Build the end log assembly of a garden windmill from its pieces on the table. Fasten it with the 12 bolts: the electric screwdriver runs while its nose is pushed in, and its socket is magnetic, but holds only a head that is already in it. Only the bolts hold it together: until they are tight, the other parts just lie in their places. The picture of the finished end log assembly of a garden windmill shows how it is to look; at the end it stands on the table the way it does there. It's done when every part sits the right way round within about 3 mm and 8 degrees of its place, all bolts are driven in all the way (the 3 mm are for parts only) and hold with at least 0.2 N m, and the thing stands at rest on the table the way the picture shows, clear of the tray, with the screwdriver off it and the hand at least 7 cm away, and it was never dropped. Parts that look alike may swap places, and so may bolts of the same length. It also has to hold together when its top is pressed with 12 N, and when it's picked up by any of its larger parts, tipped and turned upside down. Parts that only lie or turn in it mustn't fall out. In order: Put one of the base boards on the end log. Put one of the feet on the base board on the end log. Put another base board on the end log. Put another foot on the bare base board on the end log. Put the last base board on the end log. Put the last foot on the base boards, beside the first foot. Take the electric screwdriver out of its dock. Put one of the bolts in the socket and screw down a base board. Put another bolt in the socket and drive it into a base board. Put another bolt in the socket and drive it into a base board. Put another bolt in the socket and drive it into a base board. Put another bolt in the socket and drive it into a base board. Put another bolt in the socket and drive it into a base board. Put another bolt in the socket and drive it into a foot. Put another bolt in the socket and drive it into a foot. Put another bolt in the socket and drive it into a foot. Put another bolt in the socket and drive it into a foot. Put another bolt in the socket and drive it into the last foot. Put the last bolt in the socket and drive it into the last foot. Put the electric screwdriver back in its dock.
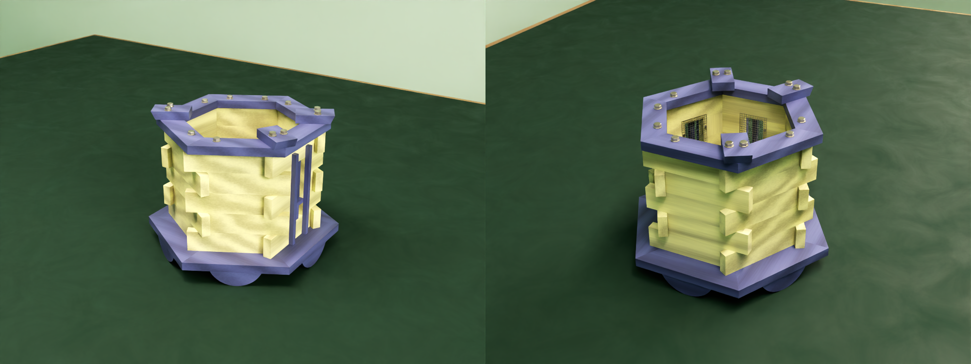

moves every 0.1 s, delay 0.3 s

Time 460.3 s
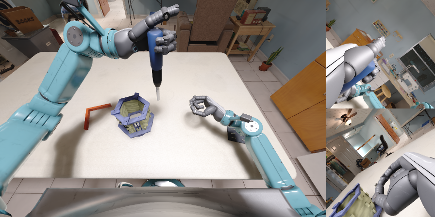C555 R533592316402518492491495599000t518541606i519553608m507545563e602601227 L500529307568497427427494432000t566405579i522454581m505456579e405573286 E500555

R547511495503497476500 L460503500501503501500
R544518495503497475500 L470502500501503500500
R542524495503497475500 L479501500
R541528495503497475500 L489501500
R539530496504498475500
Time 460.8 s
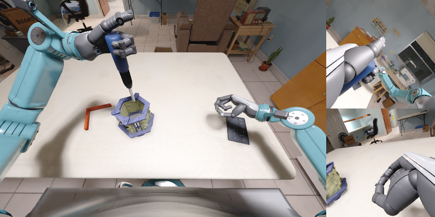C555 R560598313421560491485495599000t518541606i519553608m507545563e620584225 L478531306565497424424495436000t566405579i522454581m505456579e395573277 E500555

R538530496503498475500
R537531497503498475500
R535531497503498475500 L500499500
R533532496503498477500
R527529497502498482500
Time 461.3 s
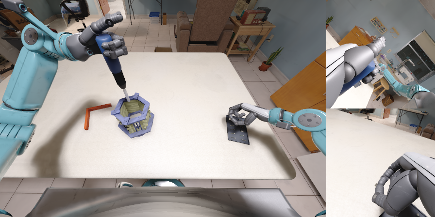C555 R583614311456589493479497598000t518541606i519553607m507545563e626576222 L475532306564497423423495437000t566405579i522454581m505456579e394573276 E500555

R520525498502498486500
R512517499501499491500
R505511498500500496500
R501506499
hold
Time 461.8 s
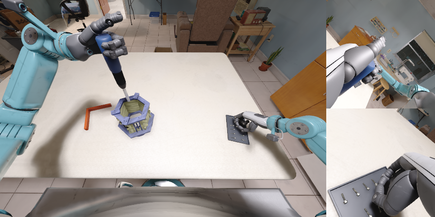C555 R596629310484599495475501597000t518541606i519553607m507545563e627575220 L475532306564497423423495437000t566405579i522454581m505456579e394573276 E500555

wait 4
R500501500
R501502500
R501503499
R500503499
R500503499
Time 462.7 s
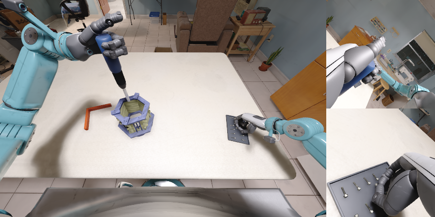C555 R597630310485599495475501597000t518541606i519553607m507545563e626575219 L475532306564497423423495437000t566405579i522454581m505456579e394573276 E500555

R500503500
hold
hold
hold
hold
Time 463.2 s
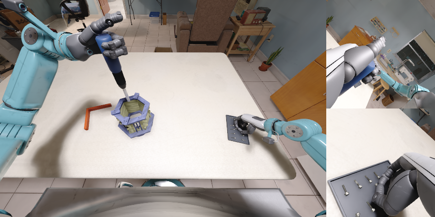C555 R597632310485599495475501597000t518541606i519553607m507545563e626576219 L475532306564497423423495437000t566405579i522454581m505456579e394573276 E500555

hold
Rt500502498i500498499
Rt500501500i500499500
Rt500499500i500501500
Rt500498500i500502500
Rt500497500i500503500
Rt500497500i500503500m500499503
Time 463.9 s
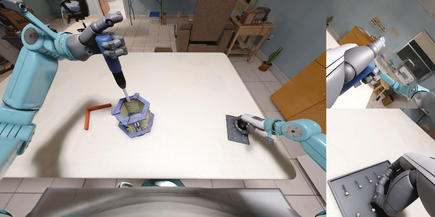C555 R597632310485599495475501597000t518541606i519553607m507545563e626576219 L475532306564497423423495437000t566405579i522454581m505456579e394573276 E500555

Rm500499506
Rt500498500
Rt499497500i499503500m500500506
Rm499500506
Rt500498500
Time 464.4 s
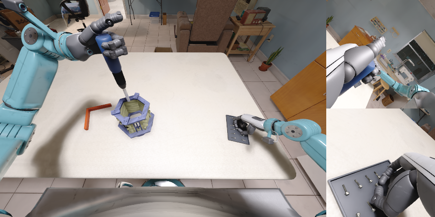C555 R597632310485599495475501597000t518537606i519557607m507544566e626576219 L475532306564497423423495437000t566405579i522454581m505456579e394573276 E500555

Rm500499503
Rm500500502
hold
hold
hold
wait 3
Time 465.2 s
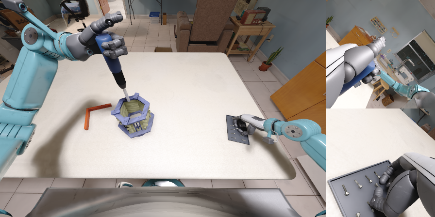C555 R597632310485599495475501597002t518534606i518560608m506544574e626576219 L475532306564497423423495437000t566405579i522454581m505456579e394573276 E500555

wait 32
R501499500
R501496500501501500500
R502494500500504500500
R503492500500508500500
R504493500500511500500t500499500
R504495500500512500500
R504498499500510500500
R503501500500506500500
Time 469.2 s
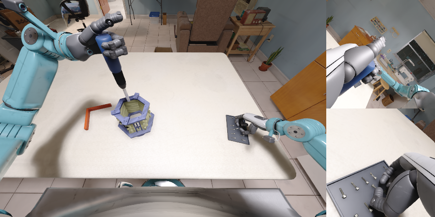C555 R598629310485599497483500599002t518534606i518560608m506544574e626576218 L475532306564497423423495437000t566405579i522454581m505456579e394573276 E500555

R501503500500503500500
hold
R500501500
hold
hold
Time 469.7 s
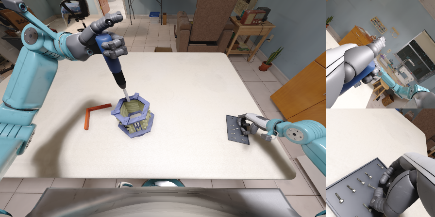C555 R599629310485599499496500600003t518534606i518560608m506544574e623579216 L475532306564497423423495437000t566405579i522454581m505456579e394573276 E500555

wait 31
R499500499
R497500499
R495501498
R494501498
R496501499
hold
R499502500
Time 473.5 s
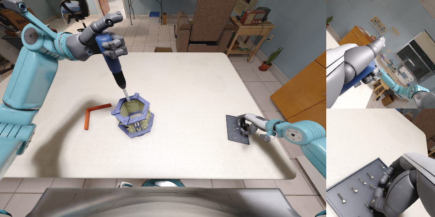C555 R598630310485599499496500600003t518534606i518560608m506544574e623579215 L475532306564497423423495437000t566405579i522454581m505456579e394573276 E500555

R499504500
R500505500
R500505499
R500504499
hold
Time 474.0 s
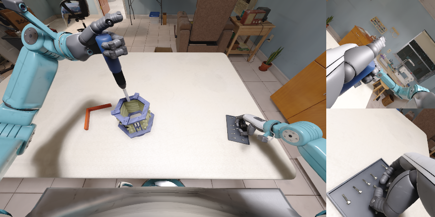C555 R597631309485599499496500600003t518534606i518560608m506544574e622580215 L475532306564497423423495437000t566405579i522454581m505456579e394573276 E500555

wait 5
R500501500
hold
R500501500
Ri500501501
R500501500t500501501i500499501
Rt500501500i500499500
R500502500t500503499i500497499m500500498
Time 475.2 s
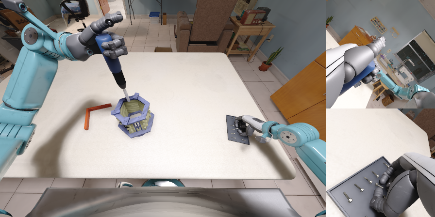C555 R597632309485599499496500600002t518534606i518559608m506544574e622581215 L475532306564497423423495437000t566405579i522454581m505456579e394573276 E500555

Rt501505498i501495498m500500497
R500501500i501495498m500500497
Rt500504499m500500497
Rt500503499i500498499m500500497
R500500500i500498500m500500497
R500501500t500502500m500500497
Rm500500497
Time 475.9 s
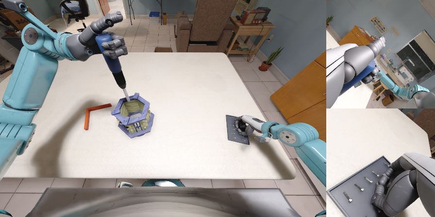C555 R597633309485599499496500600000t518539604i519554606m506544570e622581215 L475532306564497423423495437000t566405579i522454581m505456579e394573276 E500555

Rm500500497
R500502499t500501500m500500497
Rt500500501i500500501m500501499
Rt500499501m500500501
Ri500501501m500500503
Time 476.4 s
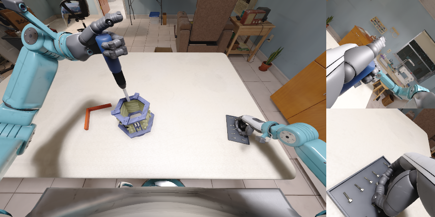C555 R596633307485599499497500600000t518540604i519554606m506544565e620581212 L474532305563497422422495437000t566405579i522454581m505456579e393574275 E500555

Rm500499504
Rt499498501m500500504
Rm500500504
R500501499
Rm500500502
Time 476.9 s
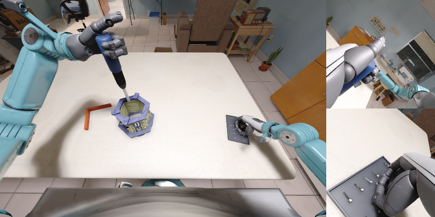C555 R597633309485599499496500600000t518540605i519554606m506543568e622581215 L475532306564497423423495437000t566405579i522454581m505456579e394573276 E500555

Ri499502501
Rm500500502
Rt500500501i500500501m500500501
Rt500503499i500498499m500500498
Ri500497499m500500497
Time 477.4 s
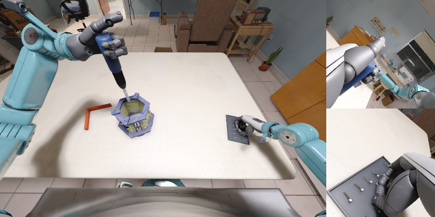C555 R597633309485599499496500600000t518539605i519555607m506543572e622581215 L475532306564497423423495437000t566405579i522454581m505456579e394573276 E500555

Rm500500497
R500501500m500500497
Rm500500497
Rm500500497
Rm500500497
Rm500500497
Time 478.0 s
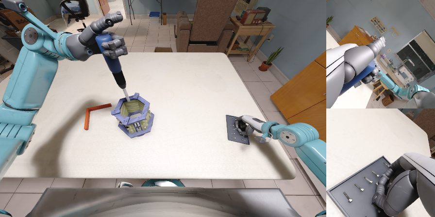C555 R597633309485599499496500600000t518540605i519554606m507544568e622581215 L475532306564497423423495437000t566405579i522454581m505456579e394573276 E500555

Re505494502
Rm500501498
hold
hold
hold
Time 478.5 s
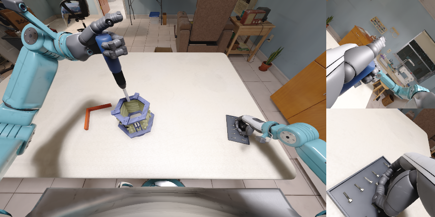C555 R597633309485599499496500600000t518540605i519554606m507544564e623579216 L475532306564497423423495437000t566405579i522454581m505456579e394573276 E500555

hold
L502499500
R500499499 L506496500
R500495499 L512492499
R499491500 L520486499
R497486501500500502500t501502499 L528481499
R492482502499499505500 L535478499e516486522
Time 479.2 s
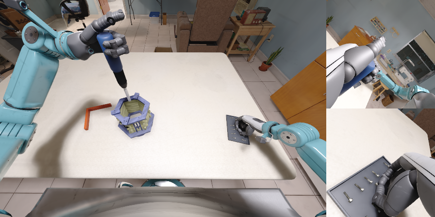C555 R597632309485599499496500600000t518540605i519554607m507545563e623579215 L477531306564497423423495437000t566405579i522454581m505456579e395573277 E500555

R485478502499499510500 L540477500
R478474502498499515500i500498499 L542480500
R472472502497498519500 L543484500
R466470503497497522500 L545489500
R463470504497497523500 L545493500
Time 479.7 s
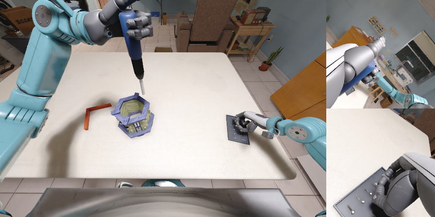C555 R590621310471596497495502600000t518540605i519554607m507545563e625576217 L496519306563497422422495437000t566405579i522454581m505456579e405566289 E500555

R464470504497497524500 L542497499
R465470504497498524500 L534499499
R465470505497498524500 L523500499
R464472505497497524500 L514500499
R463476506497497524500
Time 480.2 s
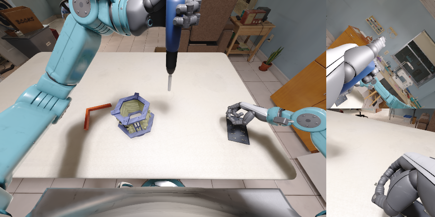C555 R570605311436576489489504599000t518540605i519553607m507545563e624579224 L518516306563497422422495437000t566405579i522454581m505456579e420563297 E500555

R461481506497498523500
R458487505497498523500
R455493504498498524500
R453499505498498524500
R452503505497498524500
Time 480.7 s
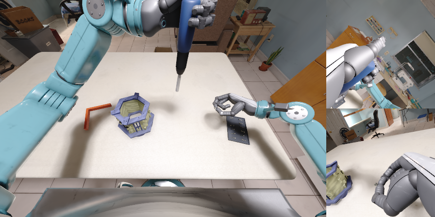C555 R548592314411542482482504598000t518540605i519553607m507545563e616589231 L521516306563497423423495437000t566405579i522454581m505456579e422562298 E500555

R450505505497498523500
R451505505497498522500
R457504505497498520500
R465503504498499516500
R476502502499499511500
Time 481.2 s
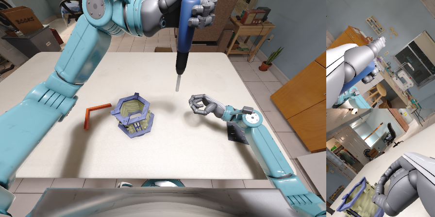C555 R525591316403504477477500597000t518540605i519553607m507545563e599603234 L521516306564497423423495437000t566405579i522454581m505456579e422562298 E500555

R485500501499499506500
R494500501
hold
R501500500500501500500
hold
